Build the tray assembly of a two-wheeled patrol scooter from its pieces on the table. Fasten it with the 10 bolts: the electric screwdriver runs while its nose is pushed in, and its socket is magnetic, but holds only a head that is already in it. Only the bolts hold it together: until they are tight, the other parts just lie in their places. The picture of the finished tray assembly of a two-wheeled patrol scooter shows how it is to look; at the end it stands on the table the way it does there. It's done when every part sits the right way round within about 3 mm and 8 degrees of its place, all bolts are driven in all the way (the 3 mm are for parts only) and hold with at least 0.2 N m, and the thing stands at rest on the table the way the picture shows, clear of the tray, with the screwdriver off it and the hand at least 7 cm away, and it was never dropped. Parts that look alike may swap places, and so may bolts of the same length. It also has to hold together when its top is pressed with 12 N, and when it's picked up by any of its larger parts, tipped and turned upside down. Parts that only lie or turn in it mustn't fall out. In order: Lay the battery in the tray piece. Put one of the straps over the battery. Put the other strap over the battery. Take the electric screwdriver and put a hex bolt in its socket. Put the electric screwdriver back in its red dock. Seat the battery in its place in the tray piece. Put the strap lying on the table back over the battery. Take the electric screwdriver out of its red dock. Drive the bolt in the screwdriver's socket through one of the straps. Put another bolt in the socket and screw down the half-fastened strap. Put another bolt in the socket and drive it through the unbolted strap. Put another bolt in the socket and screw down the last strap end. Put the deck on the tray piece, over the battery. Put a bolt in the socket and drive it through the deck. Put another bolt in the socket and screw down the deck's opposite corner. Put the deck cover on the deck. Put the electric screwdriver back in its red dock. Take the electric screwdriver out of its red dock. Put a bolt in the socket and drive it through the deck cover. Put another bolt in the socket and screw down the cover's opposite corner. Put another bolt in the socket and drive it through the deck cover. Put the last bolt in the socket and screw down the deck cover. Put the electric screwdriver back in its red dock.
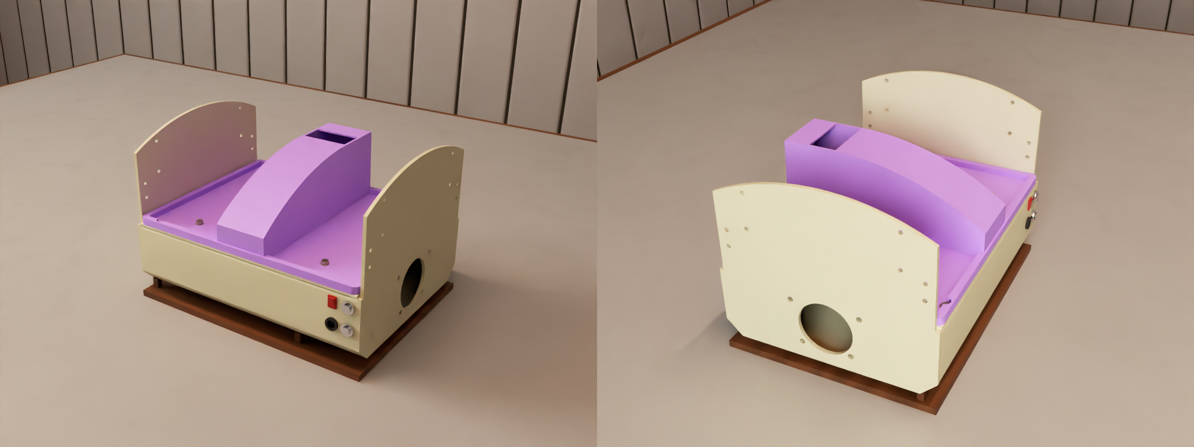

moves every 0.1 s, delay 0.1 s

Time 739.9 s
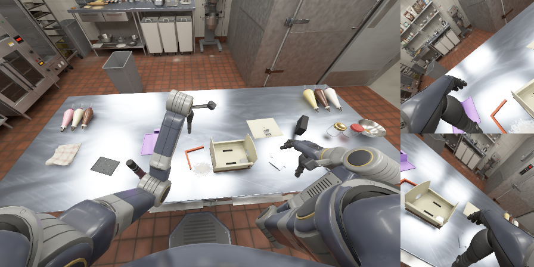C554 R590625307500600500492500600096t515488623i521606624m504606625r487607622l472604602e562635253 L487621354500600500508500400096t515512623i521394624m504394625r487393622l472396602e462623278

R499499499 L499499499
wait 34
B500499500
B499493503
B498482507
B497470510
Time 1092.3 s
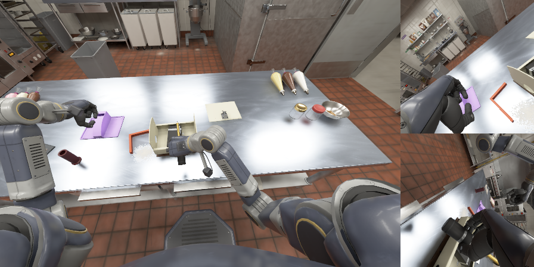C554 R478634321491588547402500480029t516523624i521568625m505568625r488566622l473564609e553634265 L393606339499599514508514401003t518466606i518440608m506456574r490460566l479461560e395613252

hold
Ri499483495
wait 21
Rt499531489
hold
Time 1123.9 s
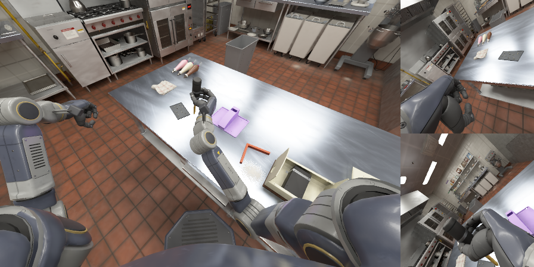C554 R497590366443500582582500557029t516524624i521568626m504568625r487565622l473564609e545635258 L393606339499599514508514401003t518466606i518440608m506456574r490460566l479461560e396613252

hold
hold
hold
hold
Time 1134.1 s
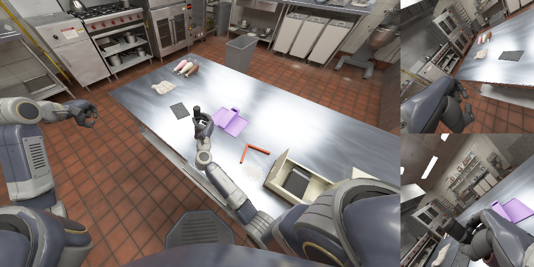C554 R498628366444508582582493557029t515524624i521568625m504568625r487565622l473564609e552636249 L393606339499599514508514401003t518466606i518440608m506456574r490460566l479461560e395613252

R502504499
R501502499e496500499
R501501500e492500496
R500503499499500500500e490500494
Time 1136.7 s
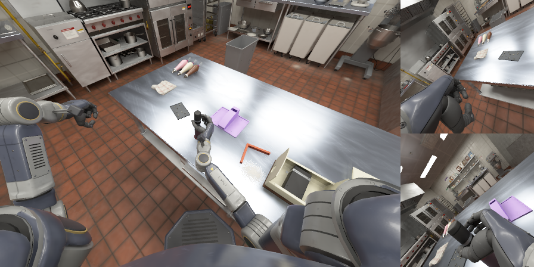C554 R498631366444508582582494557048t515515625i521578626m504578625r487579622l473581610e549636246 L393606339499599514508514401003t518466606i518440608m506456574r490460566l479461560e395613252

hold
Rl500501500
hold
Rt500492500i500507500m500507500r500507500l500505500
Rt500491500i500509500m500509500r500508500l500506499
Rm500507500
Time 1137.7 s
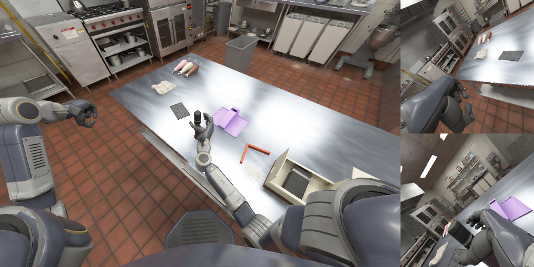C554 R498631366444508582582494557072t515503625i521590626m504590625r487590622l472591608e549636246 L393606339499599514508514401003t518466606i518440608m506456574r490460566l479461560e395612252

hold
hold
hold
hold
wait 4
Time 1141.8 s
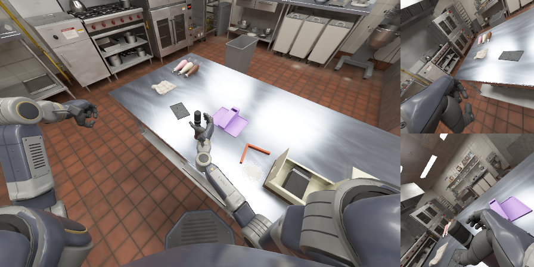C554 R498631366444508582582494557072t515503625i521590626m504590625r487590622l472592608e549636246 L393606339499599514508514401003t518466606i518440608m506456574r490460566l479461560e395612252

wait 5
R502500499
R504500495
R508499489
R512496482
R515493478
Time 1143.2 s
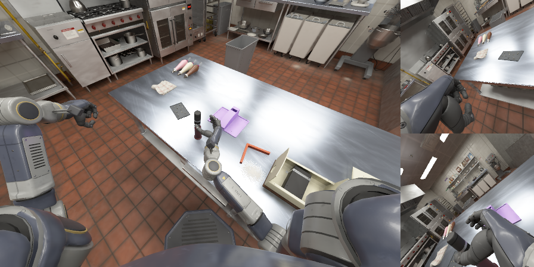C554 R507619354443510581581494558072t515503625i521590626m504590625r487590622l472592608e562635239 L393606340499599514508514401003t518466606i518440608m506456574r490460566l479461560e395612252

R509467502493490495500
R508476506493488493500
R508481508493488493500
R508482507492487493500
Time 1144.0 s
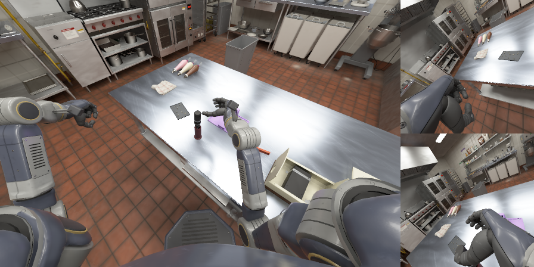C554 R512602359423543547550496586072t515503625i521590626m504590625r487590622l472592608e542635254 L393606340499599514508514401003t518466606i518440608m506456574r490460566l479461560e395612252

R498488505491474481500
R494489501493471478500
R491493497495471476500
R487497493497472476500
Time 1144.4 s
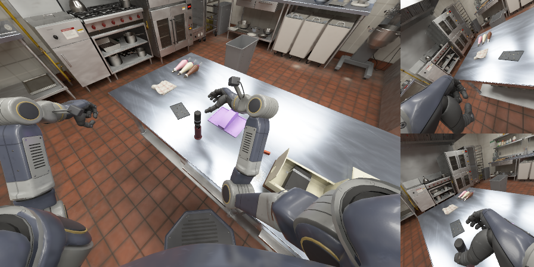C554 R509598359430571509509496600072t515503625i521590626m504590625r487590622l472592608e533625281 L393606339499599514508514401003t518466606i518440608m506456574r490460566l479461560e395612252

R484500490500472476500
R480503485502472476500
R475507478505472477500
R471510473508472478500
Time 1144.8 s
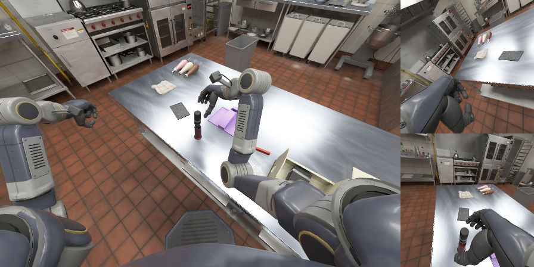C554 R501601351462592487465498594072t515503625i521590626m504590625r487590622l472592608e532618290 L393606339499599514508514401003t518466606i518440608m506456574r490460566l479461560e395613251

R467513469510473479500
R469514470510476483500
R475512476508481488500
R484508485505488493500
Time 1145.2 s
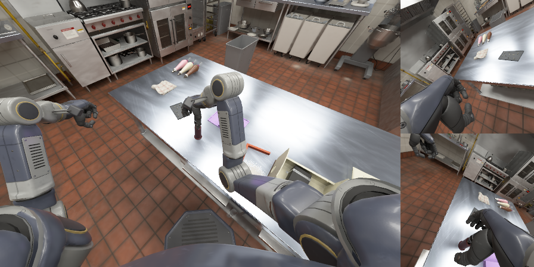C554 R489607340492599493433500574072t515503625i521590626m504590625r487590622l472592608e531620288 L393606339499599514508514401003t518466606i518440608m506456574r490460566l479461560e395613252

R494504493503495497500
hold
hold
hold
hold
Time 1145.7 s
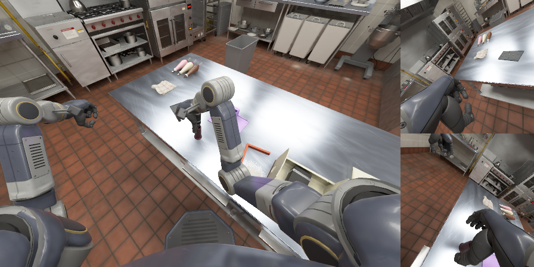C554 R487608338495600495430500571072t515503625i521590626m504590625r487590622l472592608e531620287 L393606339499599514508514401003t518466606i518440608m506456574r490460566l479461560e395612252

hold
hold
B499499498
B497494488
R502499499 B493487472
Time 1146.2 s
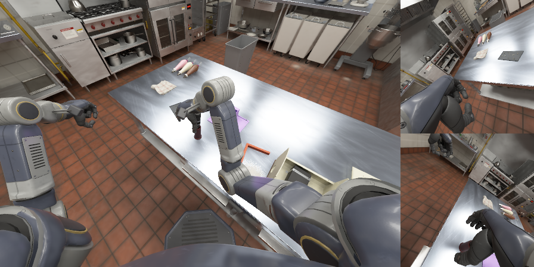C554 R487608338495600495430500571072t515503625i521590626m504590625r487590622l472592608e532620286 L393606339499599514508514401003t518466606i518440608m506456574r490460566l479461560e397612252

B489481456
B486476445
B483472438
B482470434
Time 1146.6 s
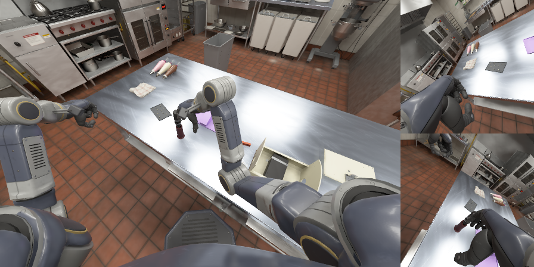C554 R488608338495600495430500571072t515503625i521590626m504590625r487590622l472592608e532620286 L394605339499599514508514401003t518466606i518440608m506456574r490460566l479461560e395612251

B483471435
B484474440
B487478450
B490484463
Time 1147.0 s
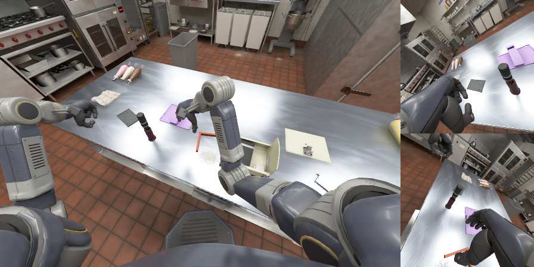C554 R487608338494600495430499571072t515503625i521590626m504590625r487590622l472592608e530620287 L393605339499599514508514401003t518466606i518440608m506456574r490460566l479461560e394613252

B494491478
B498496490
B500493487
B499485473
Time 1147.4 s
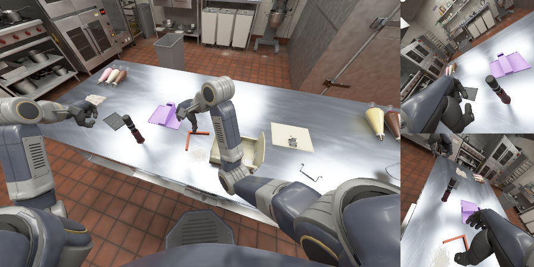C554 R487608339495600495430500571072t515503625i521590626m504590625r487590622l472592608e532620287 L393606340499599514508514401003t518466606i518440608m506456574r490460566l479461560e396612252

B497477457
B496471444
B495466436
B494464434
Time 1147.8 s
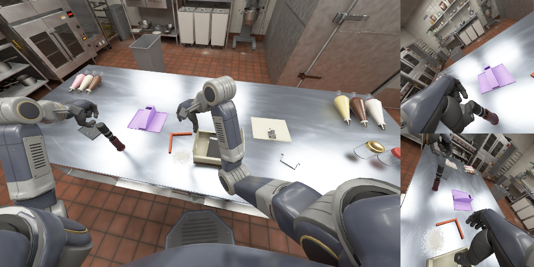C554 R488608338495600495430500571072t515503625i521590626m504590625r487590622l472592608e531620286 L394605339499599514508514401003t518466606i518440608m506456574r490460566l479461560e395612252

R498499498 B494466436
B495470443
B497476453
B498483466
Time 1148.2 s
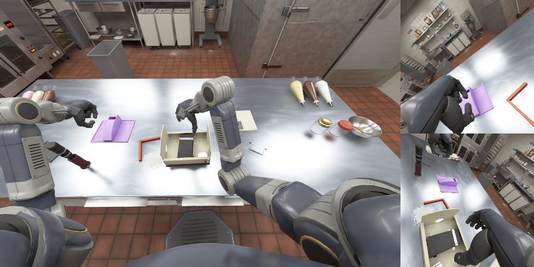C554 R487608338494600495430499571072t515503625i521590626m504590625r487590622l472592608e530620287 L393605339499599514508514401003t518466606i518440608m506456574r490460566l479461560e394613252

B499491483
hold
hold
hold
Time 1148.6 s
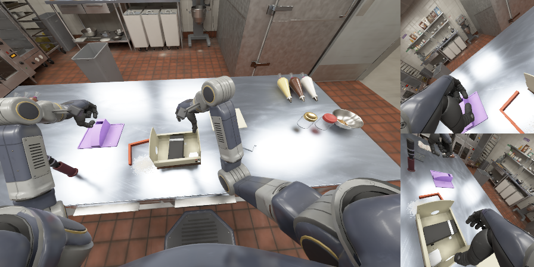C554 R487608338495600495430500571072t515503625i521590626m504590625r487590622l472592608e531620287 L393606339499599514508514401003t518466606i518440608m506456574r490460566l479461560e395612252

hold
hold
hold
hold
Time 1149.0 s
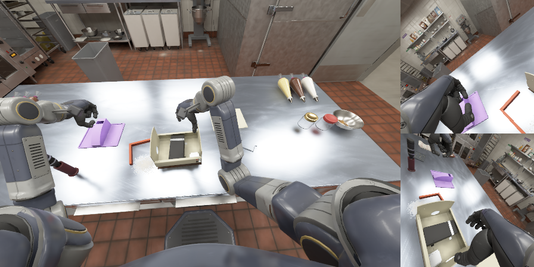C554 R487608338495600495430500571072t515503625i521590626m504590625r487590622l472592608e531620287 L393605339499599514508514401003t518466606i518440608m506456574r490460566l479461560e395612252

hold
hold
hold
hold
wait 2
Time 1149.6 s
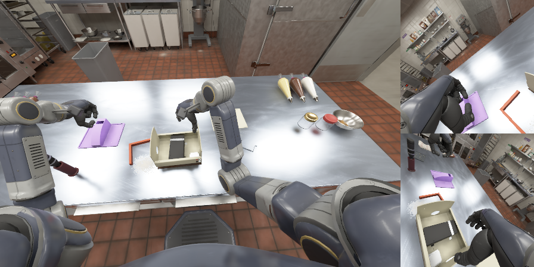C554 R487608338495600495430500571072t515503625i521590626m504590625r487590622l472592608e531620287 L393606339499599514508514401003t518466606i518440608m506456574r490460566l479461560e395612252

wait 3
Rt500497500i501504500m500502500r500495499l500499500
Rt500492500i502509500m501507501r500476493l502484503
Rt500487499i502510500m502512501r502455471l506459493
Rt500488499i502510499m502513500r503458456l507448467
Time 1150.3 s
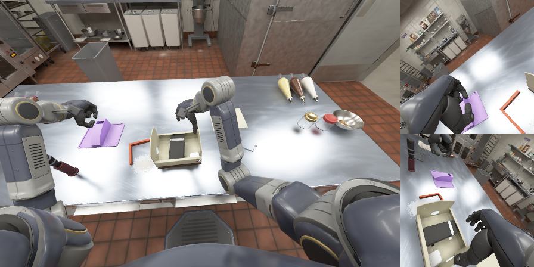C554 R487608338495600495430500571089t515495625i523600626m505597626r487562612l475572610e531620287 L393606339499599514508514401003t518466606i518440608m506456574r490460566l479461560e395612252

Rt500493498i501506498r502477459l504467451
Rt500497499r501494477l501491462
Rl499503484
Rl500501496
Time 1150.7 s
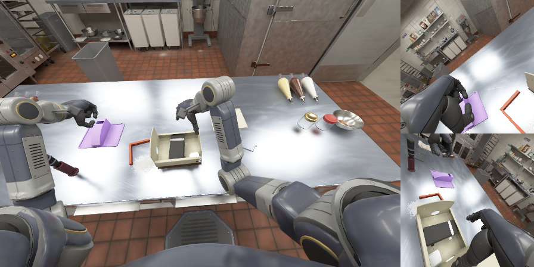C554 R487608338495600495430500571096t515488623i523602626m506606626r490539571l478539562e531620287 L393606339499599514508514401003t518466606i518440608m506456574r490460566l479461560e395613252

Rr500501495l501500498
Rr500501496
Rr500500498
Rr500500499
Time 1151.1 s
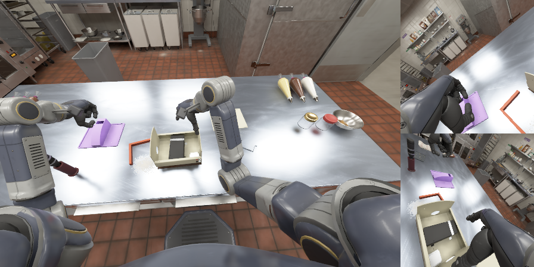C554 R487608338495600495430500571096t515488623i523601626m506606626r490540566l479539560e531620287 L393606339499599514508514401003t518466606i518440608m506456574r490460566l479461560e395612252

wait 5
R501500499500499500500
R497507500500494500500
R492515501500487500500t500503501i500502500m500498500
R488524499500479500500
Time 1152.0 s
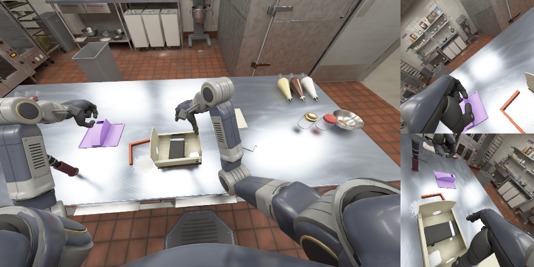C554 R485612339496600495423500564096t515488623i523602626m506605626r490540566l479539560e532621286 L393606339499599514508514401003t518466606i518440608m506456574r490460566l479461560e395613252

R484531498500474501500
R484534500500472501500
R486534502500471500500
R486534502500471500500
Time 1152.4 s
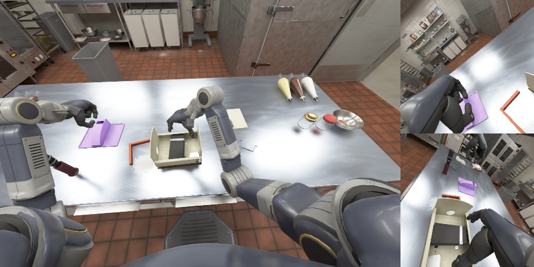C554 R478627339499600493403501526096t515491624i523603625m506604626r490540566l479539560e534622286 L393606339499599514508514401003t518466606i518440608m506456574r490460566l479461560e395613252

R485533501500472501500
R488527500501477501500
R492520500501483501500
R496510500500490501500
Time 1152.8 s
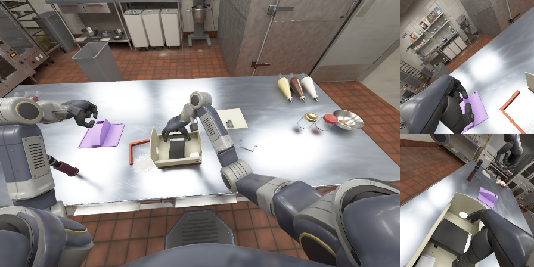C554 R472639339501600493400500490096t515491624i523603625m506604626r490540566l479539560e533619289 L393606339499599514508514401003t518466606i518440608m506456574r490460566l479461560e395612252

hold
hold
hold
hold
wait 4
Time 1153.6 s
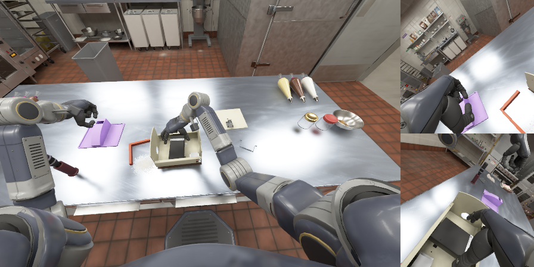C554 R472640340501600492401500487096t515491624i523603625m506604626r490540566l479539560e533619290 L393606339499599514508514401003t518466606i518440608m506456574r490460566l479461560e395612252

hold
hold
hold
hold
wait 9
